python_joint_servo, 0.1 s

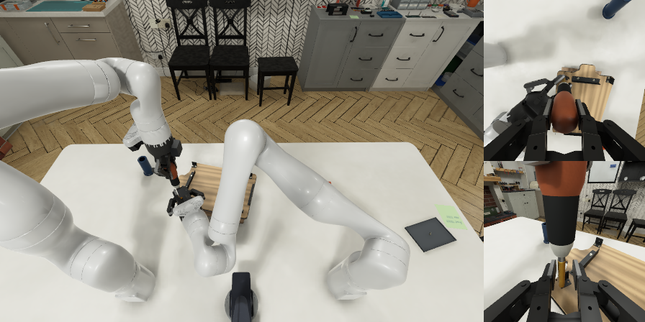R joints 56 67 -48 115 -48 -101 33, 329 215 899, 82 48 -30, 50 -86 0, 26. L joints 19 2 -2 112 0 66 -104, 339 222 1029, 0 0 -100, 99 -12 0, 34. Camera -84 -1 1581, 63 -1 -77, -1 -100 0
right.servo_j([0.982, 1.167, -0.831, 2.006, -0.844, -1.763, 0.576])
right.gripper.move(0.026)
left.servo_j([0.338, 0.032, -0.031, 1.961, 0.005, 1.151, -1.817])
left.gripper.move(0.034)

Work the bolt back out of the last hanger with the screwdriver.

left.servo_j([0.340, 0.031, -0.033, 1.958, 0.008, 1.155, -1.821])
left.gripper.move(0.000)
